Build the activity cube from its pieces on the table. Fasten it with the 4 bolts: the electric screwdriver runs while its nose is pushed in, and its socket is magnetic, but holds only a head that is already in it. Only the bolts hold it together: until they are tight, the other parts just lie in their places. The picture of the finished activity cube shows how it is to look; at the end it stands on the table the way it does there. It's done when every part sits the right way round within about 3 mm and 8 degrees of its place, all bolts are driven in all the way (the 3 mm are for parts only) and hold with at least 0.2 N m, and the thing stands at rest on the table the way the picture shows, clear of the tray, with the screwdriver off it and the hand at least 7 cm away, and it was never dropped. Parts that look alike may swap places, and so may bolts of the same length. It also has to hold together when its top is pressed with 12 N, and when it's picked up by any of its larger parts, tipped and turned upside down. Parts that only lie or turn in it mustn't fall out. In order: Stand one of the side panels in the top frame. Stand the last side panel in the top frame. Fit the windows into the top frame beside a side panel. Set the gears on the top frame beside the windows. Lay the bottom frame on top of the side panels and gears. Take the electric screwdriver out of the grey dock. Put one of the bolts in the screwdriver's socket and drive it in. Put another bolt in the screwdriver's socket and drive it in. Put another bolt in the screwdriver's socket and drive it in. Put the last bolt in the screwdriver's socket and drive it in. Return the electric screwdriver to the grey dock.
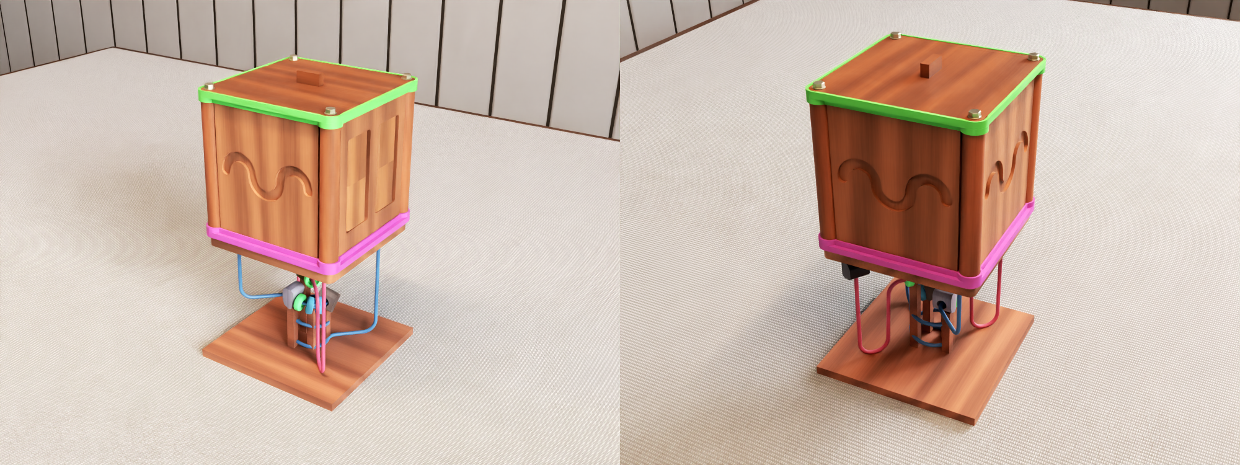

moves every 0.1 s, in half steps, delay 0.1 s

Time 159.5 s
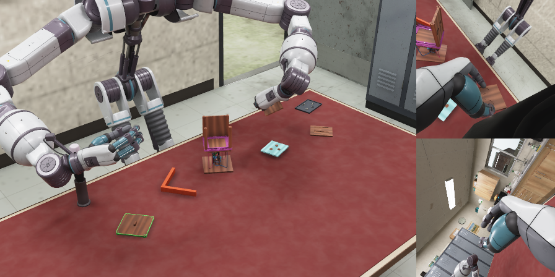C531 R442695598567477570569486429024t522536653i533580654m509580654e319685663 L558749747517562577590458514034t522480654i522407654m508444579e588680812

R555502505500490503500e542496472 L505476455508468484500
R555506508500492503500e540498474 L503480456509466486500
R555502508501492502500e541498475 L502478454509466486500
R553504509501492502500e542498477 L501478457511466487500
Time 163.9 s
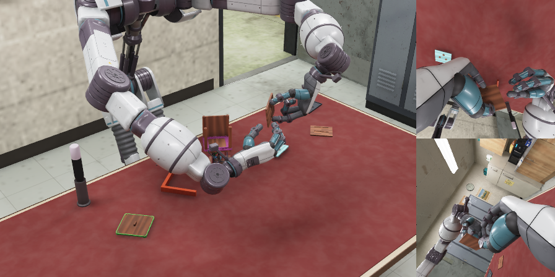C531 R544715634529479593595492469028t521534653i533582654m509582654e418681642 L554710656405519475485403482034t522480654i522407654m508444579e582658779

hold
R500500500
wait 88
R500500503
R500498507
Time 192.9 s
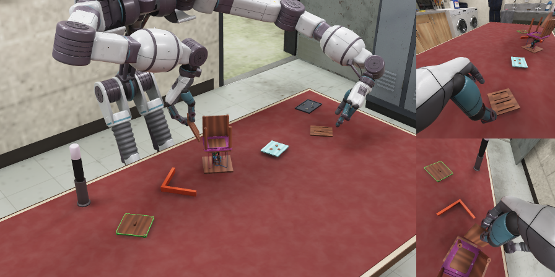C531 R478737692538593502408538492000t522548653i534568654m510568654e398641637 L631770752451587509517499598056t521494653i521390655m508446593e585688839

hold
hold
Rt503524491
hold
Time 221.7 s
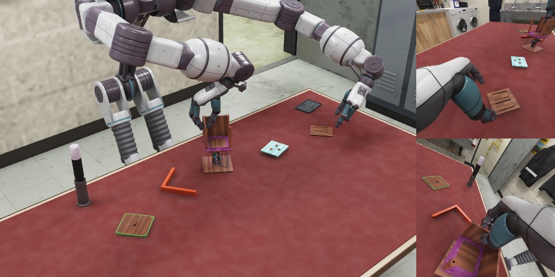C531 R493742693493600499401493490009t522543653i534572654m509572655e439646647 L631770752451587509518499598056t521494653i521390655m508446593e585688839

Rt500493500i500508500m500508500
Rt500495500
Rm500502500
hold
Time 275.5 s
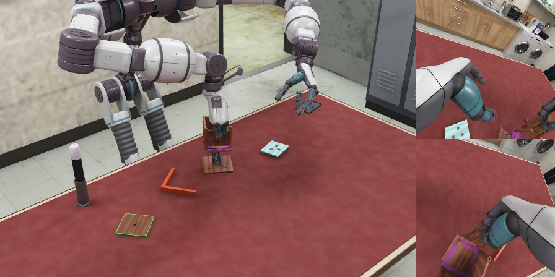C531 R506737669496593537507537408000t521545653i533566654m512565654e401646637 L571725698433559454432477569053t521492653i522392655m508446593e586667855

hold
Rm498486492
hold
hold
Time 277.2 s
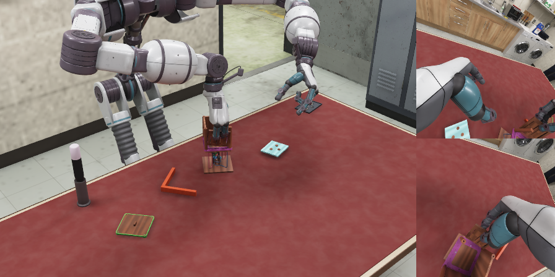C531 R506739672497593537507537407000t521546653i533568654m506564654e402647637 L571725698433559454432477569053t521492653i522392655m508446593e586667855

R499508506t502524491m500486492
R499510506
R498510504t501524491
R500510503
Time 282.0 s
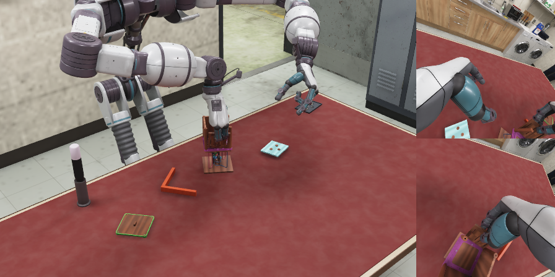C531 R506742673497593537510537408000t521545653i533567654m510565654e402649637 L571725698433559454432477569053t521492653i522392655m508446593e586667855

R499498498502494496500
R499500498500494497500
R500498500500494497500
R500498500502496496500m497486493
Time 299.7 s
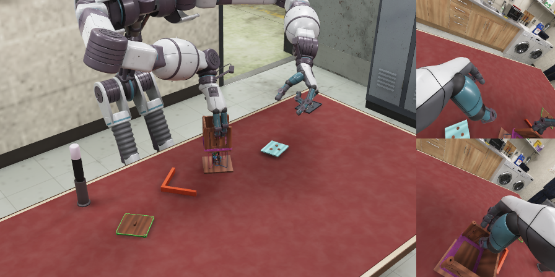C531 R505743682501600496518496402026t521535653i534581654m509581654e420648640 L571725698433559454432477569054t521492653i522391655m508446593e586667855

Lt500518499i509483499m500442556
Lt500514498i508489498m502429539
Li506494498
Lm502473501
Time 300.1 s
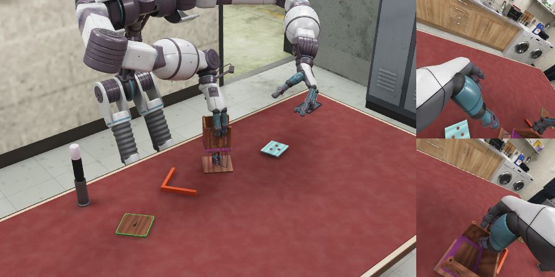C531 R505743682501600496518496402026t521535653i534581654m509581654e420648640 L571725698433559454432477569106t521511652i531372654m507396654e586667855

Lm500492499
hold
hold
hold
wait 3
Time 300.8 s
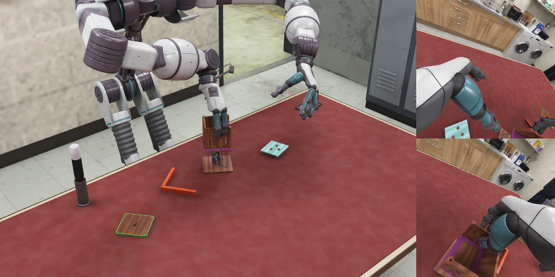C531 R505743682501600496518496402026t521535653i534581654m509581654e420648640 L571725698433559454432477569119t521513652i533376655m509370655e586667855

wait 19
Lt500493501i501498499m500501500
R500496500 L498494501t500490501i501501499m500505500
R499492498 L498488501502500496500t500488501i500504499m500508500
R499484498 L496488505506500491500i500505499m500510500
R500474500 L493496510511498485500t500494500i500504498m500511500
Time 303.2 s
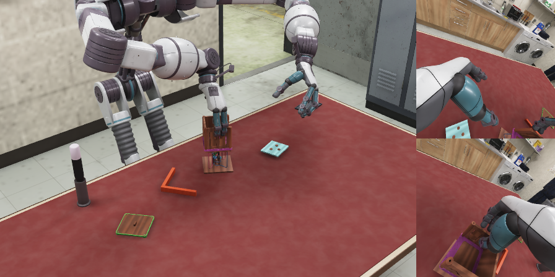C531 R505741682501600496518496402026t521535653i534581654m509581654e420647640 L571724698434560454431477569103t521502653i533381656m509376655e586667855

R500452500 L487508517516498478500i500501499m500505500
R500432500e487452502 L485518521522498472500i500502499m500505500
R501438502 L483526524522498469500t500497501i501500500m500501500
R501460502 L483534524522498469500t500493501i500502500m500503500
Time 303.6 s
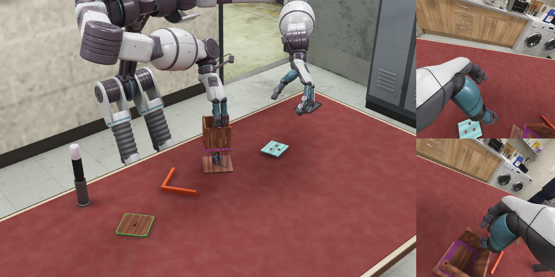C531 R505730682501600496518496402026t521535653i534581654m509581654e418641640 L569727702447575462427481565093t521498653i533385655m509384655e586665856

R498486501 L481544526523498471500t500499500i500502500
R502494499 L482548523525498470500t500502500
L480556524524498468500e508506467
L479562525524498468500t500502500
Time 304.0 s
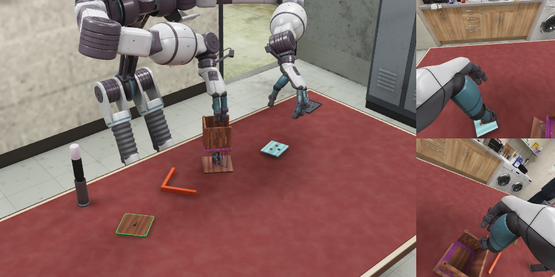C531 R505727682501600496518496402026t521535653i534581654m509581654e417638641 L566738709469592476421489561090t521497653i534387655m509386655e587666851

L479566525524498468500
L480572524524498468500
L479584522522498469500e508530440
L481592521522498472500
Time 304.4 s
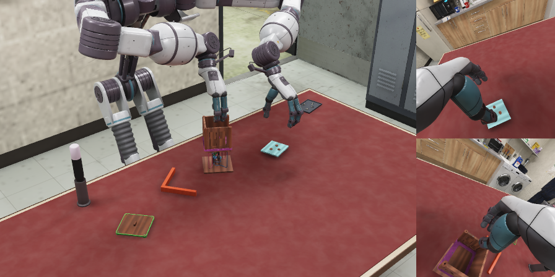C531 R505727682501600496518496402026t521535653i534581654m509581654e417638641 L564753715491599490419498558090t521497653i534387655m509386655e589671841

L486586518518498480500
L491574511511498487500
L495552506505500494500e499522474
L497534502
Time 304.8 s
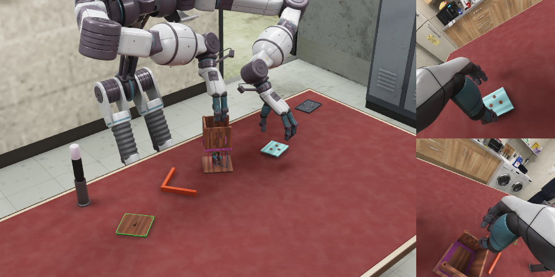C531 R505727682501600496518496402026t521535653i534581654m509581654e417638641 L562768718501600498418502557090t521497653i534387655m509387655e589677834

L500514500502500499500
hold
hold
hold
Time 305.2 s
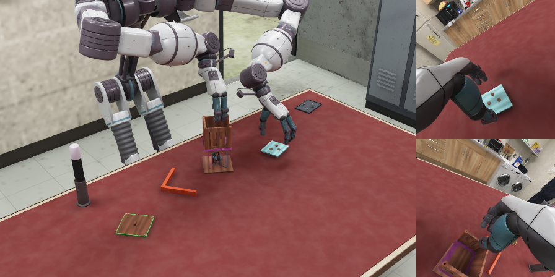C531 R505727682501600496518496402026t521535653i534581654m509581654e417638641 L562771718502600499418502557090t521497653i534387655m509387655e589678832

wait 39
L500502500
L500508500
L500518500
L499532498
L499544498
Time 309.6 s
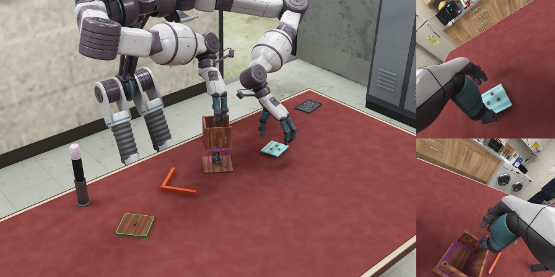C531 R505727682501600496518496402026t521535653i534581654m509581654e417638641 L562772718502600499418502557090t521497653i534387655m509387655e588679832

L502546499e497518490
L500540500
L502528499
L500518500
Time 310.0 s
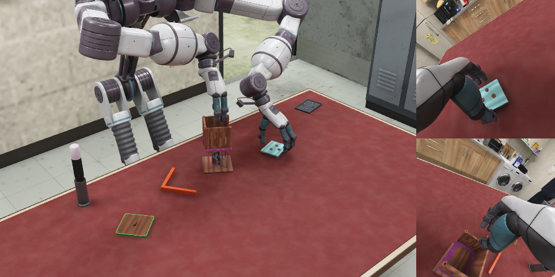C531 R505727682501600496518496402026t521535653i534581654m509581654e417638640 L562781718502600499418502557090t521497653i534387655m509387655e588683830

hold
hold
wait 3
L500502500
hold
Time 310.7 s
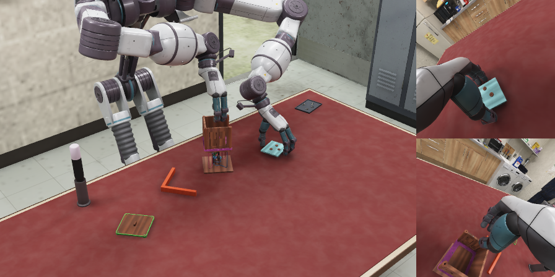C531 R505727682501600496518496402026t521535653i534581654m509581654e417638640 L562784718502600499418502557090t521497653i534387655m509387655e587685830

L500504500
hold
L500504500
L500504500i500501500
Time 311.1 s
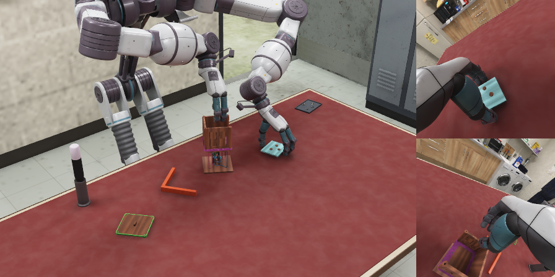C531 R505727682501600496518496402026t521535653i534581654m509581654e417638640 L562784718502600499418502557091t521497653i534387655m509387655e587685830

L500504500t500497500i500504500m500504500
Lt500493500i500508500m500508500
Lt500490500i500510500m500510500
Lt501488500i500511500m500511500
Lt501488500i500510500m500511500
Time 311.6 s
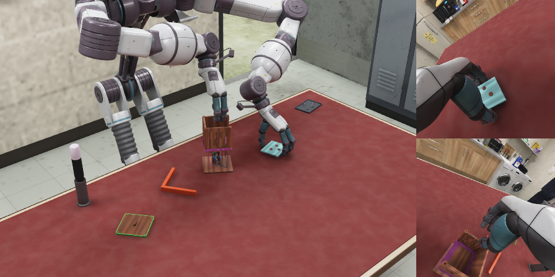C531 R505727682501600496518496402026t521535653i534581654m509581654e417638640 L562784718501600499418501557082t521496653i534394655m509394655e587685829

Lt501499500i500505500m500501500
Lt501495500i500501500m500500499
Lt501488500i500502500m500502499
Lt501482500i499505500m500506499
Lt501483500
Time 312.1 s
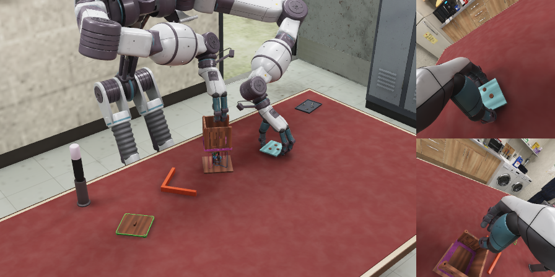C531 R505727682501600496518496402026t521535653i534581654m509581654e417638640 L562784718501600499418501557074t521493653i534399655m509398654e587685829

Lt501482500i499507499m500507499
Li500508499
Lt501483500m500507499
hold
Li499507500
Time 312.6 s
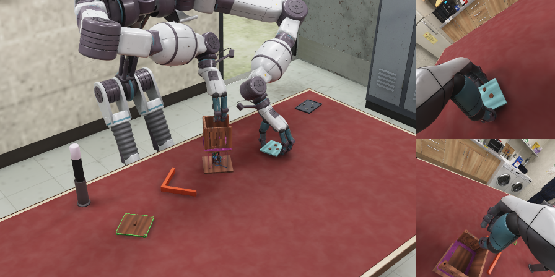C531 R505727682501600496518496402026t521535653i534581654m509581654e417638640 L562784718501600499418501557073t521493653i534400655m509399654e587685829

hold
hold
hold
hold
hold
hold
hold
hold
hold
hold
hold
hold
hold
hold
hold
Li500507499
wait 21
Rt500498500i500503500m500503500
R502496499t500497500 L503500500
R502492499
R504488499503500500500 L502498499
R508486501506498501500 L500496500
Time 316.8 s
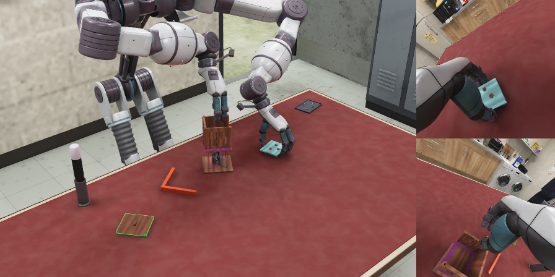C531 R505726682501600496518496402031t521533653i534583654m509583654e417638641 L562784718502600499418502557073t521492653i534400654m509399654e587685830

R511486502510498500500 L500492500
R514488502514498499500 L500490500
R516490501514498499500 L499484498
R517494500514498499500 L498476501
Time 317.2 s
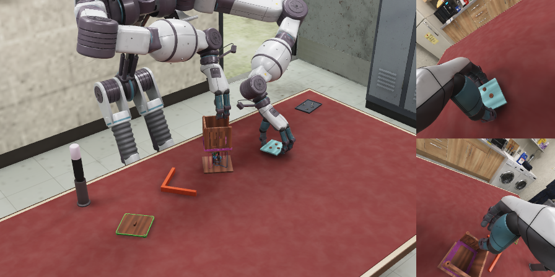C531 R508723683501600503520502402032t521532653i534584654m509584654e415637640 L562783718502600499418502557073t521492653i534400654m509399654e587684830

R518496502514498499500 L501460504
R520498503514498499500 L507444513500502500500e504468526
R518498504514498499500 L515430534503510500500
R520498503516498498500 L524428557506520501500
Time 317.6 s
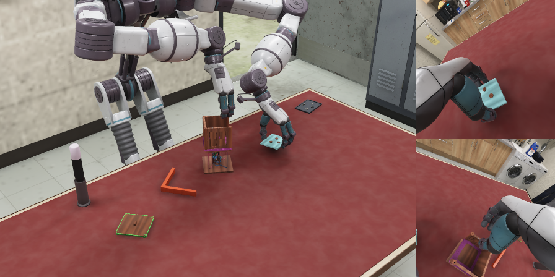C531 R511722683500599513521513403032t521532653i534584654m509584654e413638640 L563775719502600499418502558073t521492653i534400654m509399654e588681833

R518498504516498498500 L531436574507526503500
R518498504514498499500 L536446585507528503500e476444624
R520500503514498499500 L537456589507528503500
R521502502514498499500 L537464592507528503500
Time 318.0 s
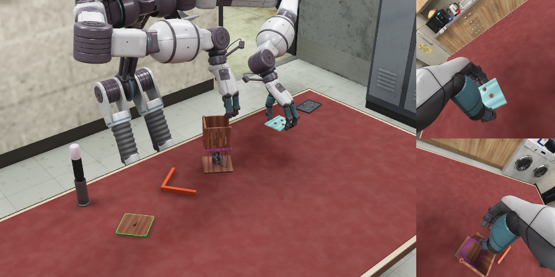C531 R515722685501597524522523405032t521532653i534584654m509584654e412641639 L569761733502600503429499571073t521492653i534400654m509399654e586669855

R520504503516496501500 L538470594507528503500
R520502503514498499500 L541470594507528503500
R520502503514498499500 L540474597508528501500
R520504503514498499500 L541478598510528503500
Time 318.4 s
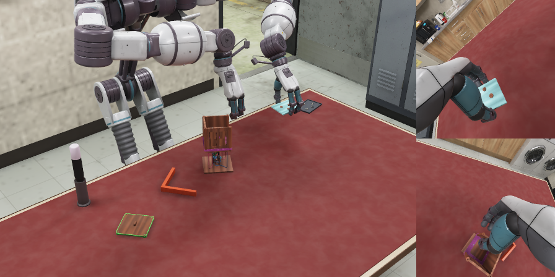C531 R520722686500594534524533409032t521532653i534584654m509584654e412643639 L577754753502600507445495584073t521492653i534400654m509399654e576662880

R521504505514498499500 L541480598508528504500
R521506505514498499500 L542482596507528503500e435490581
R521506505516498501500e506514501 L540484597508528501500
R521506505516498501500 L538484598510530503500e441494562
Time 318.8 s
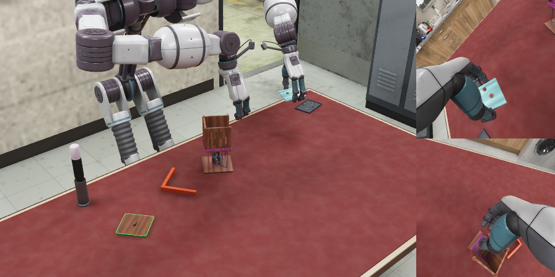C531 R524723687499590544526543413032t521532653i534584654m509584654e413647638 L585750773503599512464490593073t521492653i534400654m509399654e562659900

R522500504514498499500e506508501 L539482595510530503500t502484499
R517516507516498501500 L537492599510532503500
R523500505515498497500 L539482595508534501500e455494540
R519510506514498499500 L532484593510534503500
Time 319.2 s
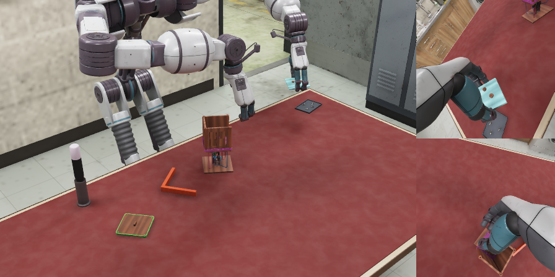C531 R528724689498584554527552419032t521532653i534584654m509584654e415650639 L593746794506598517486484598073t522492653i534399654m509399654e551657912

R521508505514498499500 L522480575510534503500t500484499
R521510505516498501500 L507480551510536503500t500484500
R521506505514498499500 L490478507506536498500
R521506505514498499500 L473480470501536494500
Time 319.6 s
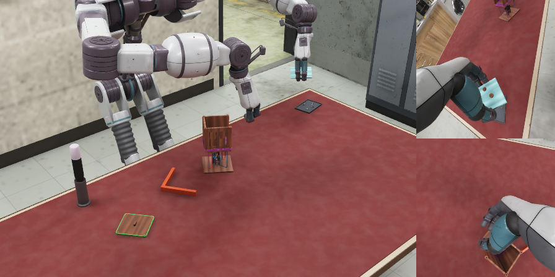C531 R533725691497577564528562427032t521532653i534584654m509584654e418655639 L598741810511597520515479597073t522492653i534399654m509399654e544656917

R519510506514498499500 L460484445498536494500e523508481
R520510508514498499500 L455488434498536494500
R520510508516498501500e512522503 L451492425496536495500
R523502508516498498500 L452488419495536494500
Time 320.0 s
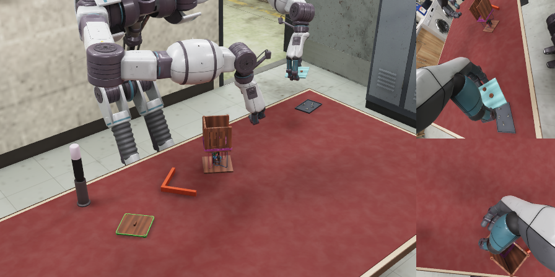C531 R537727692496571571529568433032t521532653i534584654m509584654e420660639 L591739800520597515536478591073t522492653i534399654m509399654e548657914

R520512508514498499500 L450494417496538495500
R519516509514498499500 L448496414496538495500
R519508509514498499500 L450492410494536495500
R520510510516498501500 L449494411494536495500
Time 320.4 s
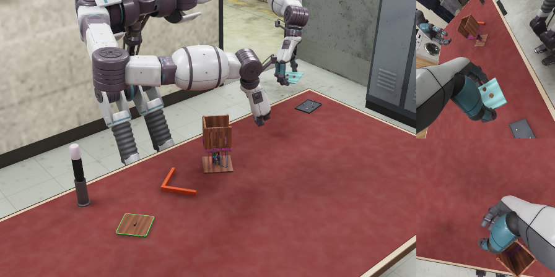C531 R541728694495563578531575442032t521532653i534584654m509584654e423664641 L581737782527596506558479579073t522492653i534399654m509399654e559657904

R520512510514498499500 L447496413495536494500
R518512512514498499500 L447498413496536495500
R519510513514498499500 L447498410496536495500
R519512513514498499500 L447500410494536495500t500484499e555504411
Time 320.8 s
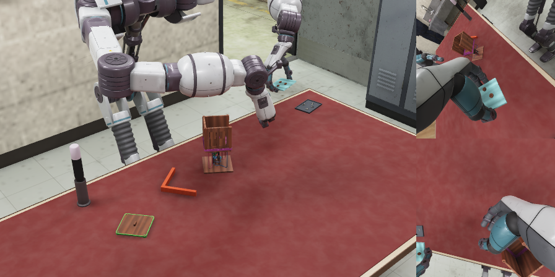C531 R545730697493554584532581451032t521532653i534584654m509584654e426670642 L569736763531595495576478561073t522492653i534399654m509399654e571659889

R518512514516498501500 L447502410494536495500
R516516516516498501500 L449502409494536495500
R517512520514498499500e515522511 L450506410495536494500
R514516522514500499500 L454510415495534494500
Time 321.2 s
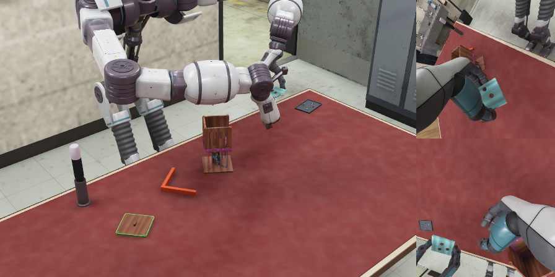C531 R549732700491544589532586461032t521532653i534584654m509584654e431676645 L558736744532593483588476540072t521492653i534399654m509399654e582660869

R511514522 L461512432495530496500
R506512523 L471514449496522498500
R503504518 L482512468496512498500
R499504513 L488510484499504498500
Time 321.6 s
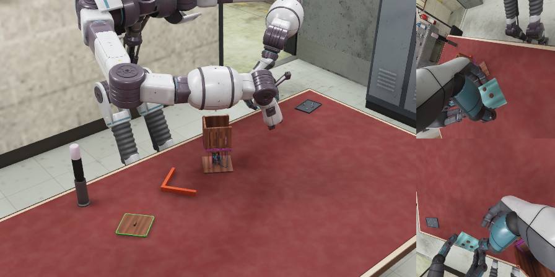C531 R552735705491538592533588466032t521532653i534584654m509584654e433680646 L549739727531591474594474520072t521492653i534399654m509399654e588662849

L496506495
L499502498
hold
hold
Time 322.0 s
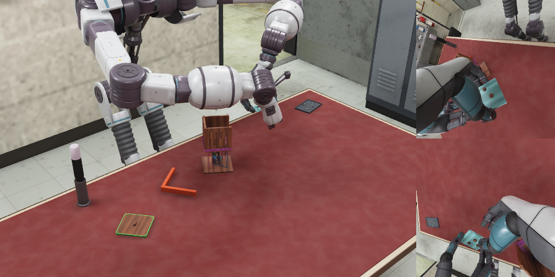C531 R552735706491539592533588466032t521532653i534584654m509584654e433680646 L548740726531591473594473520072t521492653i534399654m509399654e588662847

hold
hold
hold
hold
hold
hold
hold
hold
hold
Lt500484500
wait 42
Lt501484499
hold
hold
hold
hold
hold
hold
hold
hold
hold
hold
hold
hold
hold
hold
hold
hold
hold
hold
hold
hold
hold
hold
hold
hold
hold
hold
hold
hold
Lt501484500
hold
hold
hold
hold
hold
hold
hold
hold
hold
hold
R501502502
R501502504
R500506510503500500500
